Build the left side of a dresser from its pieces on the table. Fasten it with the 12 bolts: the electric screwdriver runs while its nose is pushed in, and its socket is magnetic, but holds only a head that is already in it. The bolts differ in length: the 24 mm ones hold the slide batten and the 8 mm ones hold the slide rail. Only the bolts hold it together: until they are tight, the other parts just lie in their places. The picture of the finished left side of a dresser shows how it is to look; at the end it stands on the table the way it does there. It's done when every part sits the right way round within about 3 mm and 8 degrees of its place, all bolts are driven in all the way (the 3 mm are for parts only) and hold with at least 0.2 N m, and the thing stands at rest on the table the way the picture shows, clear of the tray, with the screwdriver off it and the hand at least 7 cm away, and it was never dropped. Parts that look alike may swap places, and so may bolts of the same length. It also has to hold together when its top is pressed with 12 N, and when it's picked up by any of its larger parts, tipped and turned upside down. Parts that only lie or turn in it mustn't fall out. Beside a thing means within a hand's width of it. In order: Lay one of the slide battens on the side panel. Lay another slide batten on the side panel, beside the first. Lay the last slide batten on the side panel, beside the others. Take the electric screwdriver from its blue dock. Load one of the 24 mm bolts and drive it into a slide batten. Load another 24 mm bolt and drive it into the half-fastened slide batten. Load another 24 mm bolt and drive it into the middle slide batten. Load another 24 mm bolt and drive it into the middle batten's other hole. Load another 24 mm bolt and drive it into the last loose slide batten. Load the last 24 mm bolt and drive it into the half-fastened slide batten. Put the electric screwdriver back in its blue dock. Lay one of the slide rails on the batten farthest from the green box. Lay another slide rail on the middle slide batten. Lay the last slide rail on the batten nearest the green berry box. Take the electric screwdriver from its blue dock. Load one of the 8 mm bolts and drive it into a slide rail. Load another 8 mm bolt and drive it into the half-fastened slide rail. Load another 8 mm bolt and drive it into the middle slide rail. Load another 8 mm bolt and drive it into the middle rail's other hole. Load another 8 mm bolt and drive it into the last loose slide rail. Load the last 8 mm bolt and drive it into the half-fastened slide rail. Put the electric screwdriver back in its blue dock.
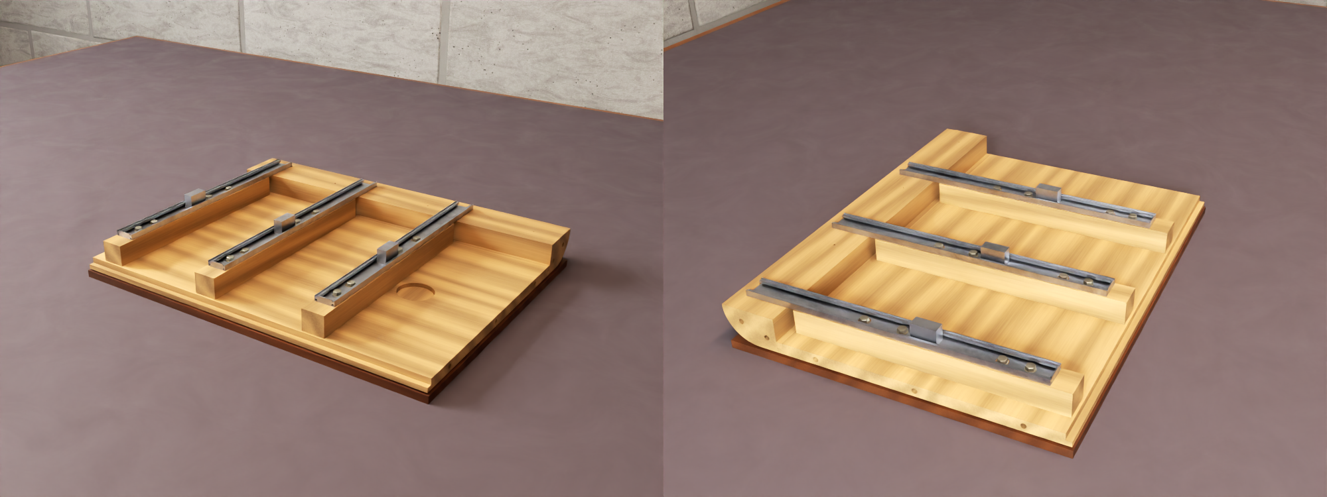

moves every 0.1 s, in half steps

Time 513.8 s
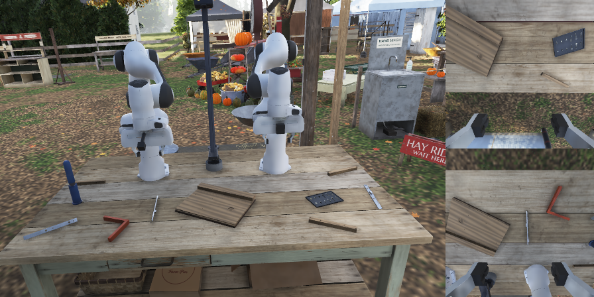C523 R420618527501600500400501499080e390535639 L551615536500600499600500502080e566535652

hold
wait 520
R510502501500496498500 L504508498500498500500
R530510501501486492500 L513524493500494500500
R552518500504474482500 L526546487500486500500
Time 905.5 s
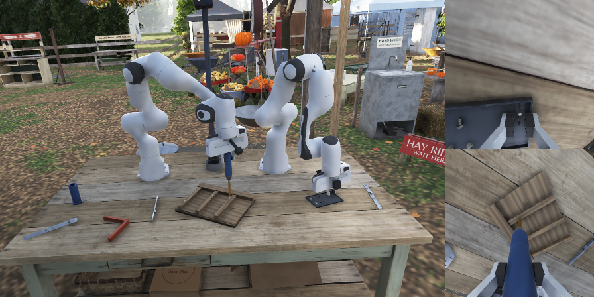C523 R499641555502600500414501449032e405543614 L624699569512599504594488531012e592550607

R498502500
L498500500
L496500500500500500504
L492500497
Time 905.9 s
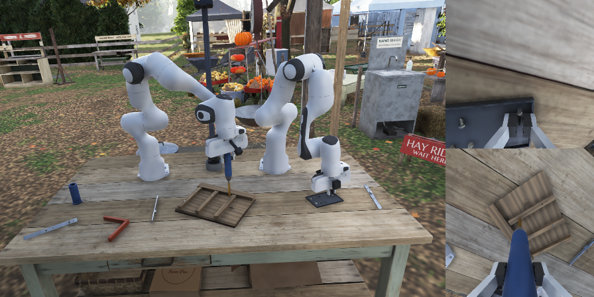C523 R499641555502600500414501449032e405543614 L624699569512599504594488531007e592550607

L492500497
hold
L498500500500500500514
L500500500500500500503
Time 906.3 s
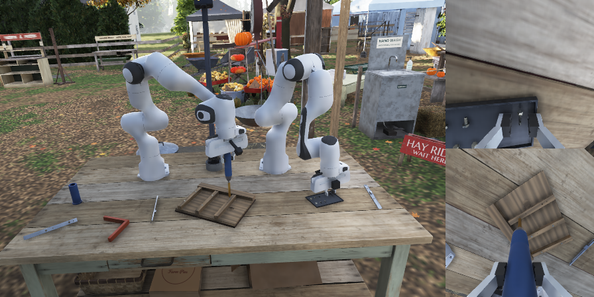C523 R499641555502600500414501449032e405543614 L623699569512599504594487531021e592550607

hold
L500500500
L500502498498500504500
L500502496497500510500
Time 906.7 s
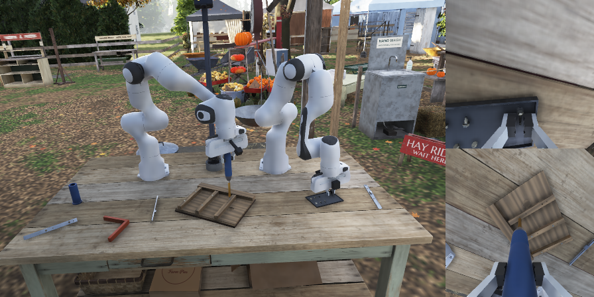C523 R499641555502600500414501449032e405543614 L623699569510599503595489531009e592550607

L502502496496500514500
L503500494494500515500
L503500494494500513500
hold
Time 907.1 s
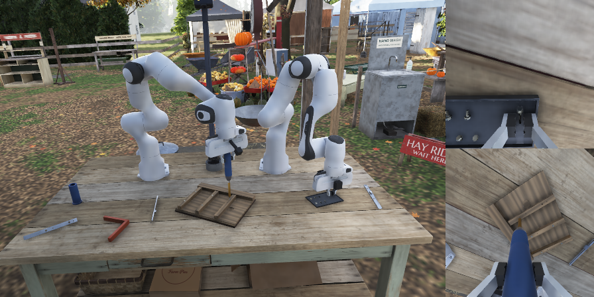C523 R498641555502600500414501449032e405543614 L623699567501600500595499530009e600550613

hold
hold
L500502500
hold
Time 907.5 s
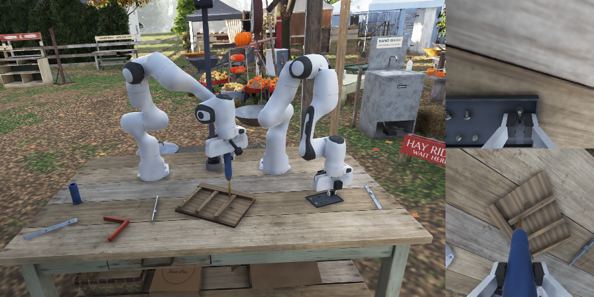C523 R499641555502600500414501449032e405543614 L623699568500600500595500531009e601550613

hold
L500498500
hold
hold
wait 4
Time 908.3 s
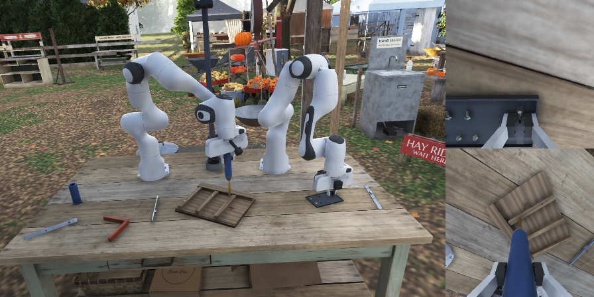C523 R499641555502600500414501449032e405543614 L623699568500600500595500531009e601550613

hold
hold
hold
L500502500
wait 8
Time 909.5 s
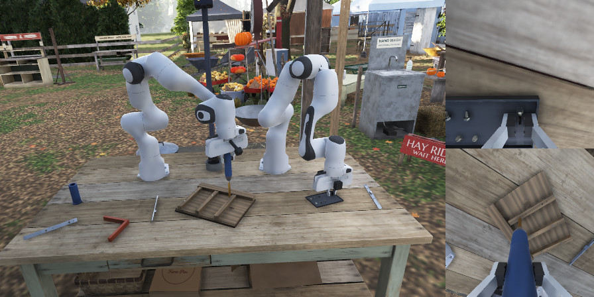C523 R499641555502600500414501449032e405543614 L623699568500600500595500531009e601551613

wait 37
R502500500 L500500500500500500491
R502506498
R502508498
R500508498
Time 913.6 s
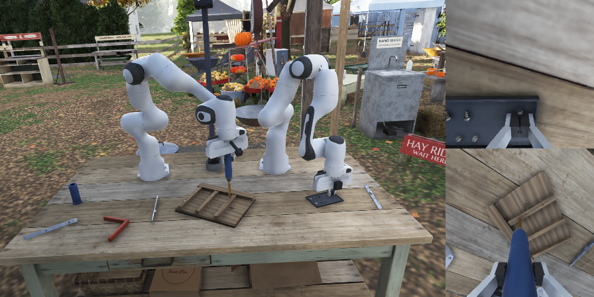C523 R499643555501600500414501449032e406543613 L623699568501600500595500531002e601551613

R500506500
R500506500
R500504500 L500492500
R498504500 L500478500
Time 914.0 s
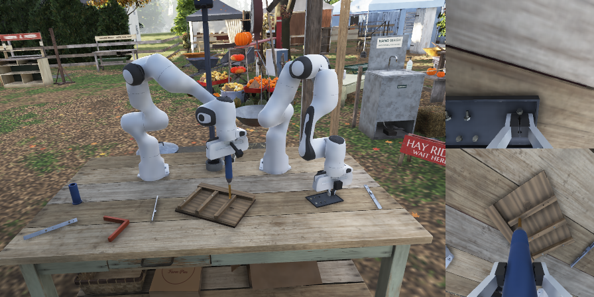C523 R499644555501600500414501449032e406544612 L623699568500600500595500531002e601550613

R498506500 L486462498506498505500
R498510500 L458452495513494512500
L430450494522492517500
R500508500e497504490 L410460494530492521500
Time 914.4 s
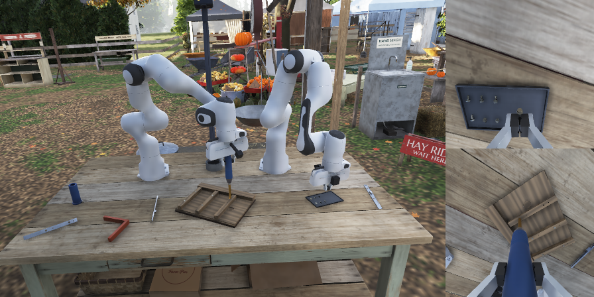C523 R499645555502600500414502449032e406544612 L617691567495600505594503534002e593544620

R500508500 L398468493535490528500
R500508502 L390474490541488531500
R498508504 L391476488545488531500
L391478488549488534500
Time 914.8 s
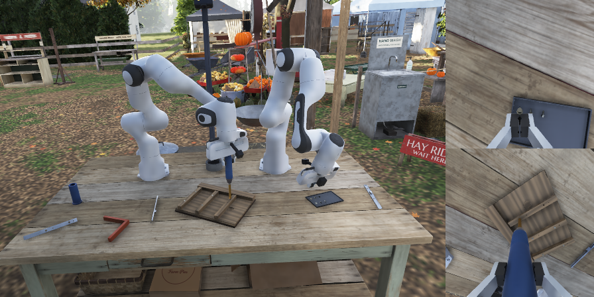C523 R499645555501600500414501449032e406544611 L593684565473591533589511544002e588543618

R496508502 L392478490551488534500e537534454
L392478490551488534500
R496508500 L392476490553488532500
L393476488553490532500
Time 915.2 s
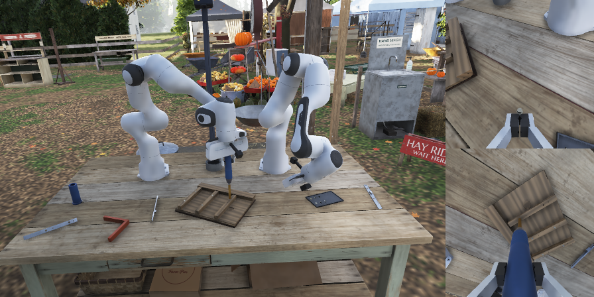C523 R499645555502600500414501449032e405544612 L570679563451565558582512556002e595551607

R498508498 L395478488553492530500
L395480488551494528500e536574432
R500508500 L395480488547494525500
R502508500 L395480488544496523500
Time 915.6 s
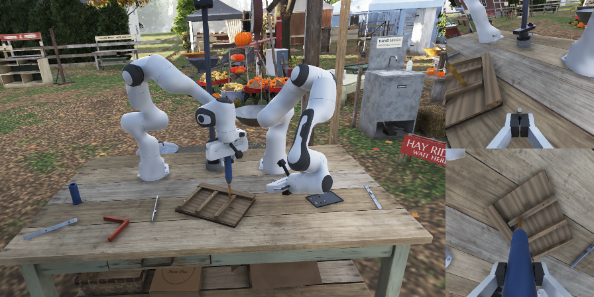C523 R499645555502600500414501449032e405544611 L548674560438531572577506563002e601564594

R500508502 L401482489538496520500
L411484490530498516500
R498508502 L429488490519498510500
L448492494509500505500
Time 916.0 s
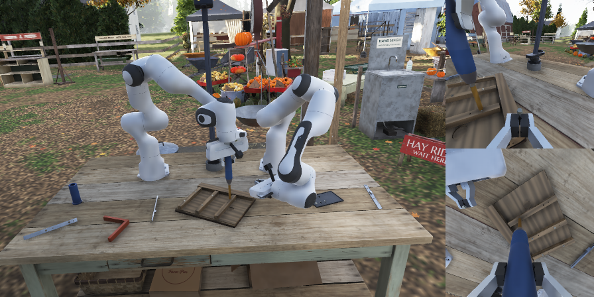C523 R499645555501600500414501449032e406544611 L531671558435509576576500565002e600575585

L470496497504498502500
hold
hold
hold
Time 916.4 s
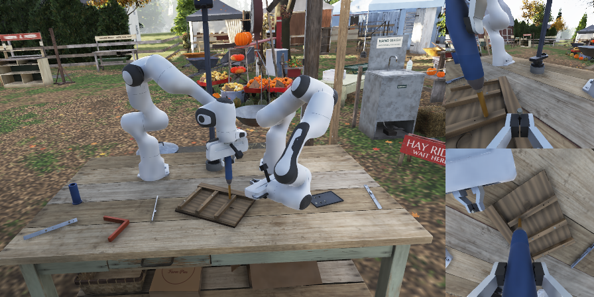C523 R499645555501600500414501449032e406544611 L526670557435506575576500565002e599576584

R500508500
L500500500
R498508500
R498508502
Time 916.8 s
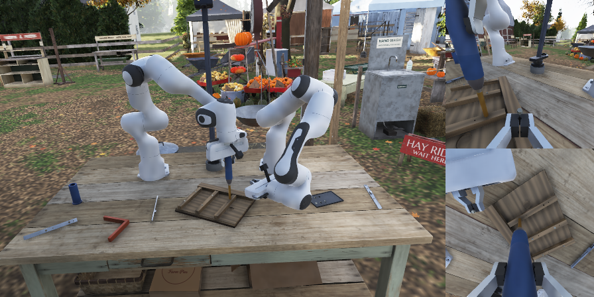C523 R499645555501600500414501449032e406545611 L526670557435506575576500566002e599575584

hold
hold
R498508500
hold
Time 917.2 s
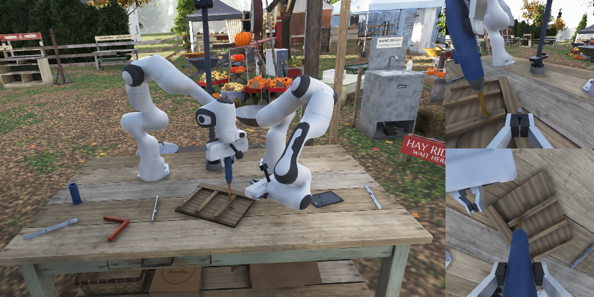C523 R499646555501600500414501449032e406544611 L526670557435506575576500565002e599575584

hold
hold
R500508502
hold
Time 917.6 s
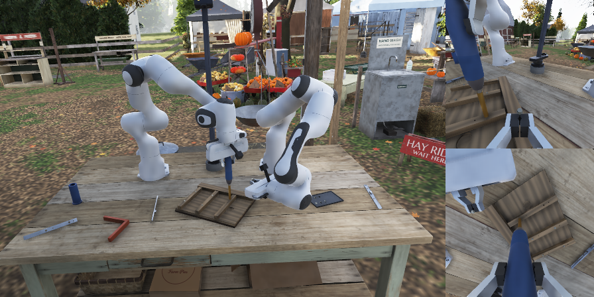C523 R499646555501600500414501449032e406544611 L526670557435506575576500565002e599575584

R498508500
R498508500
hold
R500508502
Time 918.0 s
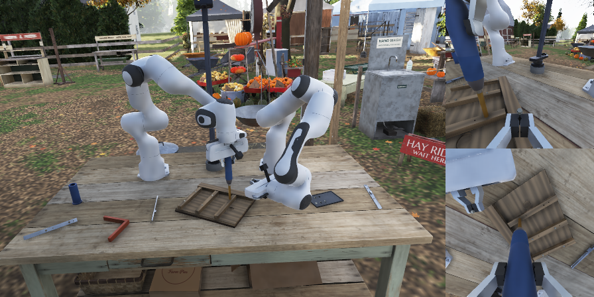C523 R499646555501600500414501449032e406545611 L526670557435506575576500565002e599575584

hold
hold
hold
R498508500
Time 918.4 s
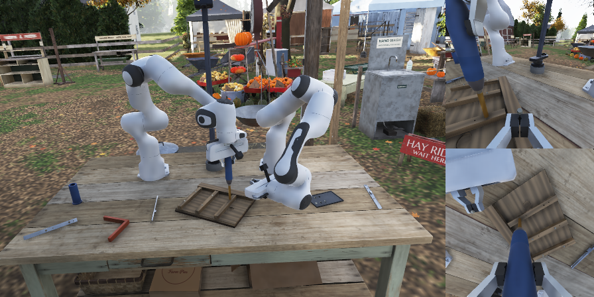C523 R499646555501600500414501449032e406545610 L526670557435506575576500565002e599575584

hold
hold
R500508502
hold
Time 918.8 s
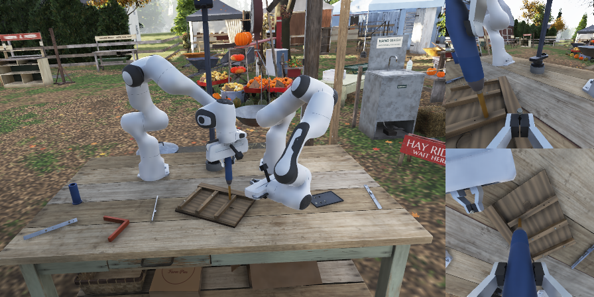C523 R499646555501600500414501449032e406545610 L526670557435506575576500565002e599575584

hold
R498508502
hold
hold
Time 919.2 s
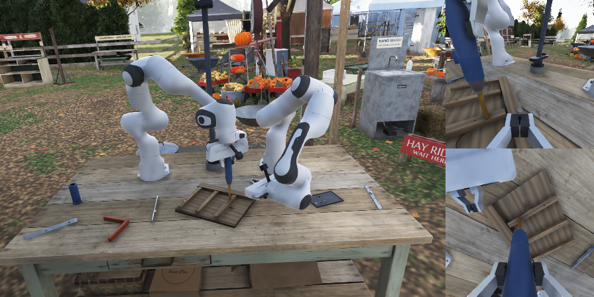C523 R499646555502600500414501449032e406545610 L526670557435506575576500565002e599575584

R500508500
hold
hold
hold
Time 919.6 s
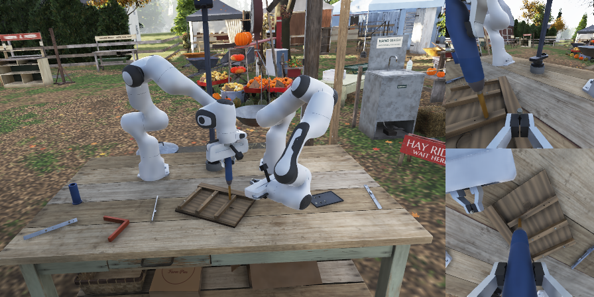C523 R499646555501600500414501449032e406545610 L526670557435506575576500565002e599575584

R498504502
R500496500
R500494500
R500498500
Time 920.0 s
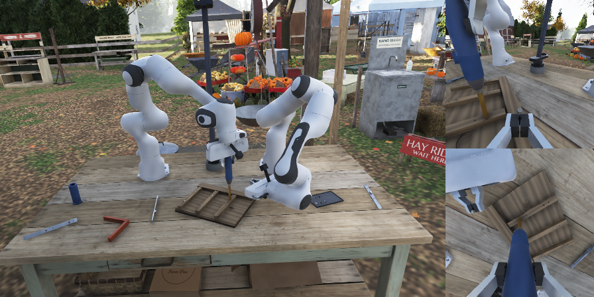C523 R499646555501600500414501449032e406545611 L526670557435506575576500565002e599575584

R500500500
R500504500
R500508502
R500510502
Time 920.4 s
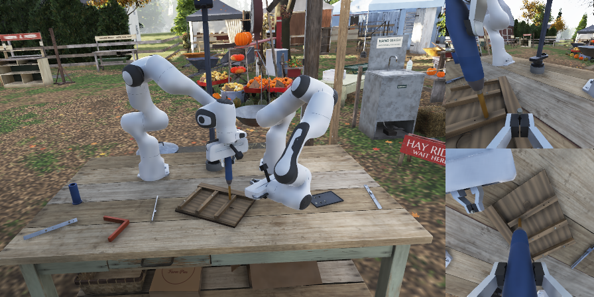C523 R499646555501600500414501449032e406545611 L526670557435506575576500565002e599575584

R500510502
R498510500
hold
hold
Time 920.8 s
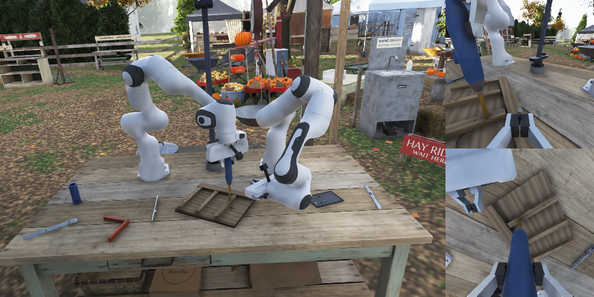C523 R499647555502600500414501449032e406545610 L526670557435506575576500565002e599575584

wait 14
R500498502
R500488502
R500478502
R500466500
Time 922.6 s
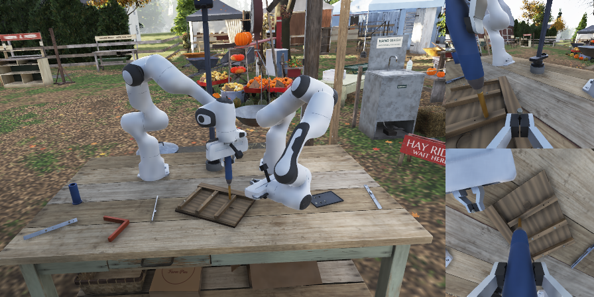C523 R499645555502600500414501449032e405544612 L526670557435506575576500565002e599575584

R508440499500508500500
R518424500500516500500
R540416503500522500500
R558422503502528502500
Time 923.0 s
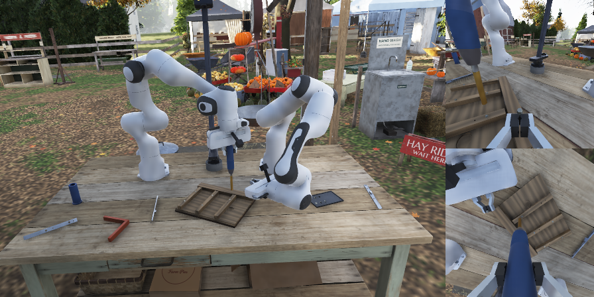C523 R503630555502600500409501458032e406542616 L526670557435506575576500565002e599575584

R570428502502532502500
R574432500500534500500
R574440502500530498500
R570452504500524498500
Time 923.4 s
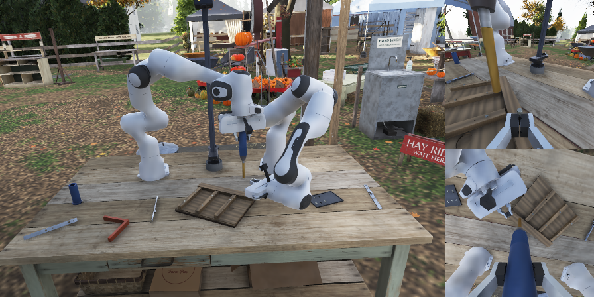C523 R518616556501600500402501481032e412547610 L526670557435506575576500565002e599575584

R552482502500516500500
R532512502500510500500
R514528500
R504522500
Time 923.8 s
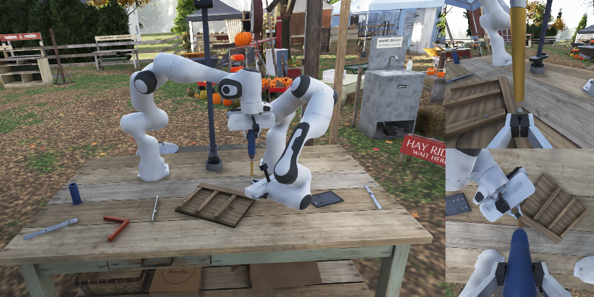C523 R526616556501600500401501490032e417551606 L526670557435506575576500565002e599575584

R500514500
R500506500
R500502500
R500502500
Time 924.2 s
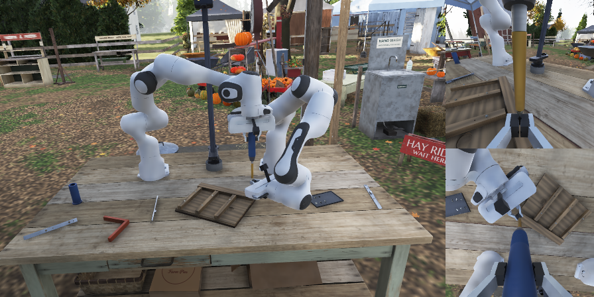C523 R526619556501600500401501490032e417551606 L526670557435506575576500565002e599575584

hold
R500500500
R500500500
R500502500
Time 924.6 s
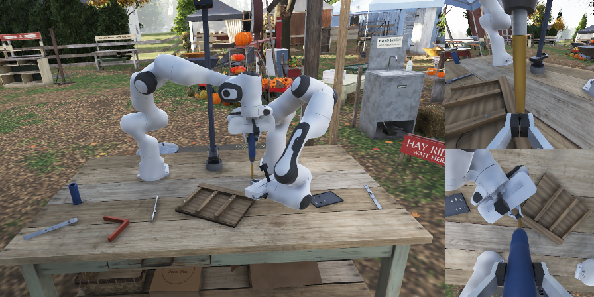C523 R526619556501600500401501490032e417551605 L526670557435506575576500565002e599575584

hold
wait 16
R500500498
R502502496
R503502494
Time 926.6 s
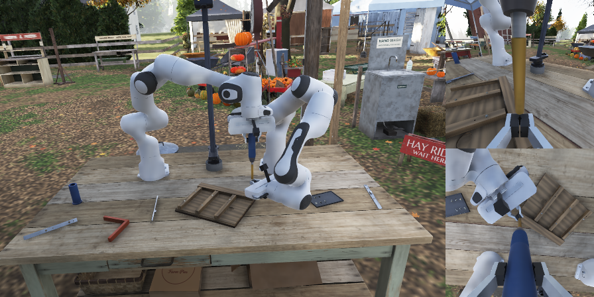C523 R526620556501600501401501490032e418552605 L526670557435506575576500565002e599576584

hold
hold
R500502502
hold
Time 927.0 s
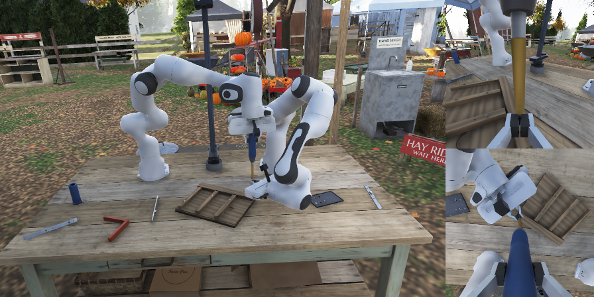C523 R526620556501600501401501490032e418552605 L526670557435506575576500565002e599576584

R498500502
hold
R500502500
hold
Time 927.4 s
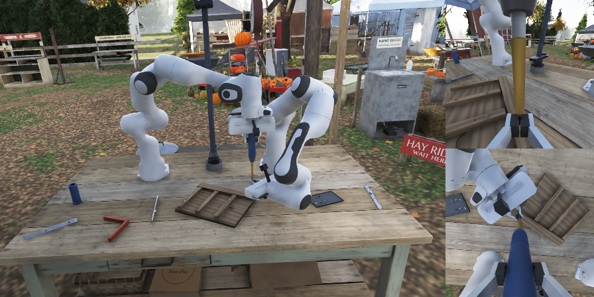C523 R526620556501600501401501490032e418552605 L526670557435506575576500565002e599576584

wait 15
R500504500
R500506500
R500508500
R500508500
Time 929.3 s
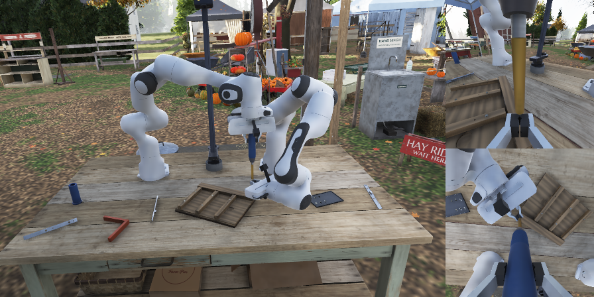C523 R526620556501600501401501490032e418552605 L526670557435506575576500565002e599576584

R500508500
hold
R500504500
hold
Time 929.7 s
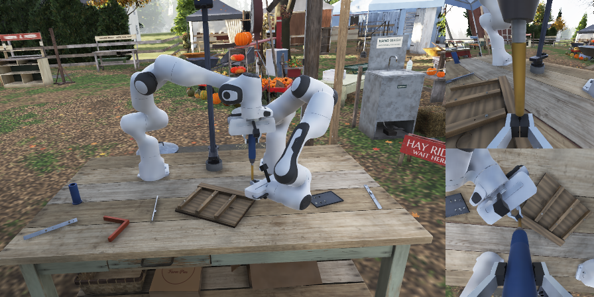C523 R526621556501600500401501490032e418552605 L526670557435506575576500565001e599576584

R500506500
hold
R500506498
R500504498
R500498500
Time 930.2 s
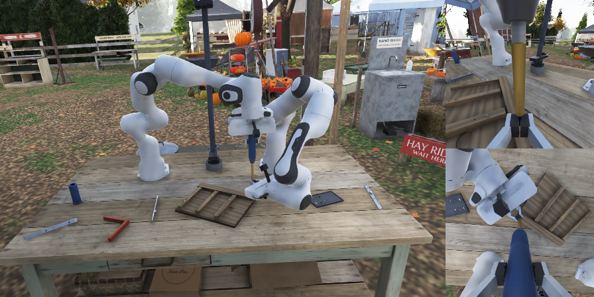C523 R526621556501600501401501490032e418552605 L526670557435506575576500566002e599576584

R500494500
hold
hold
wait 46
L500500502500500500514
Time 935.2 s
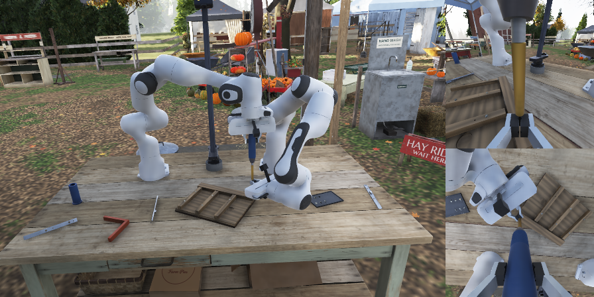C523 R526621556501600501401501490032e418552605 L526670557435506575576500565002e599576584

L500500502500500500512
hold
hold
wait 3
R500496502
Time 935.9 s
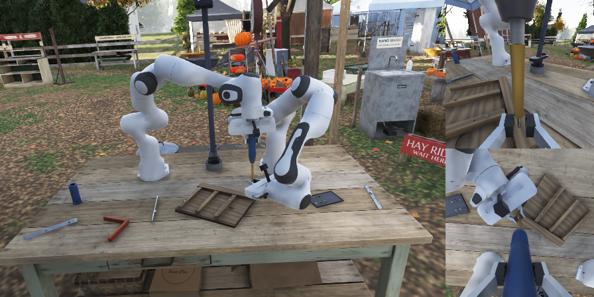C523 R526621556501600500401501490032e418552605 L526670558435506575576500565014e599575584

L505500494
R500494500 L514498483
R496494502 L531498473498500500500e514510500
R485492510 L558500470492500499500
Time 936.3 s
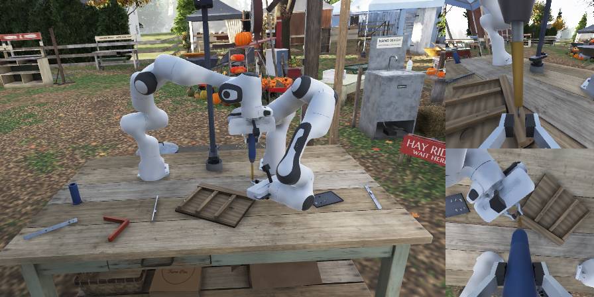C523 R526620556501600500401501490032e417552605 L529670555435506576576500565014e600576584

R471492511 L581502475486500496500
R449500492498494500500 L596504489480502496500
R433510468500486500500e462480514 L602508502474504495500
R425518453502478500500 L606510510471504493500
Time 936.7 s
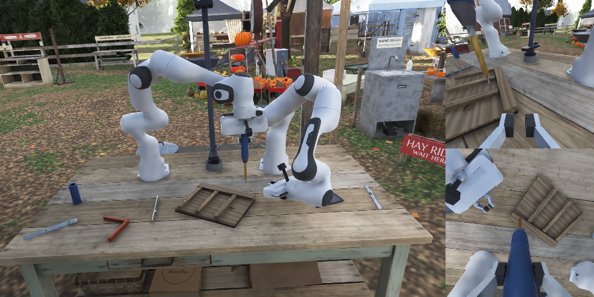C523 R518620556501600499401501486032e411547610 L545670552435516575576506565014e604572589

R425520447502474500500 L603510512467504490522
R426520445500470500500 L605510514463506490500e509454549
R426520443498470502500 L603510516461508490500
R428522444498472502500 L605510516461510490500
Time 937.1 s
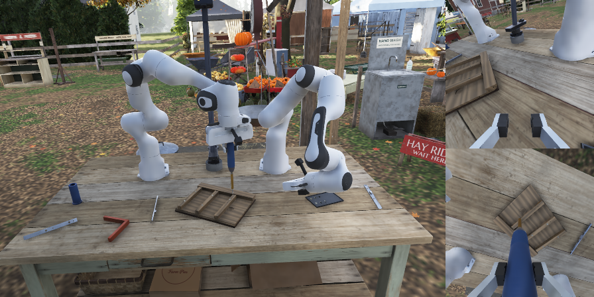C523 R500625543501600500407501463032e405544611 L571673555440542569579519558035e606563599

R433526448500476500500 L603510516461510488500
R446534460500482500500 L605510514459512487500
R465538474500488500500 L605510514457514485500
R485534490 L607510514458514483500
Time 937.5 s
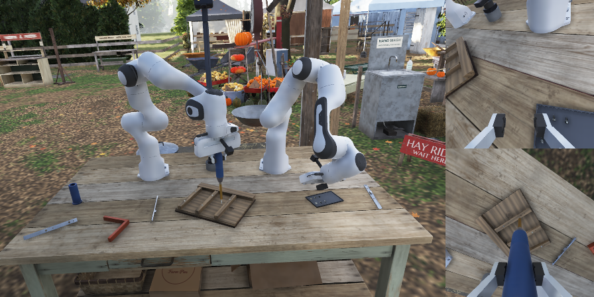C523 R489633534502600500413501450032e402545609 L593675558450565557586527544036e604554609

R496524498 L605510514460516483500e487468547
L607510514460516483500
R500502500 L607510514460516481500
L607508512462518480500
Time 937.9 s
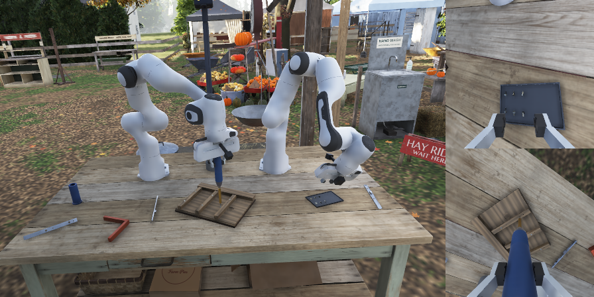C523 R488636534501600500414501450032e402545607 L616677561465585540593527525036e601548618

R500498500500498500500 L607510512464518480500
L605508512466518480500
L605508512468518480500
L605508512470518481500
